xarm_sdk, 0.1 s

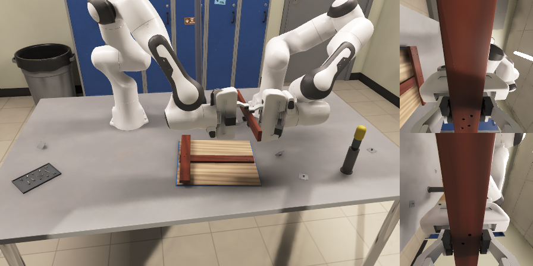R 477 88 1022, 2 100 4, -1 -4 100, 40. L 512 102 1022, 0 -100 0, -1 0 100, 45. Camera 1417 -241 1576, -82 14 -55, 16 99 2
right.set_servo_cartesian([476.6, 87.9, 1021.6, 87.8, 0.4, 178.8])
right.set_gripper_position(425)
left.set_servo_cartesian([512.4, 102.1, 1022.4, 90.0, -0.4, 0.0])
left.set_gripper_position(483)

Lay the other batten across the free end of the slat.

right.set_servo_cartesian([476.4, 87.8, 1021.6, 87.8, 0.3, 178.8])
right.set_gripper_position(319)
left.set_servo_cartesian([512.4, 102.2, 1022.6, 90.0, -0.2, -0.1])
left.set_gripper_position(595)
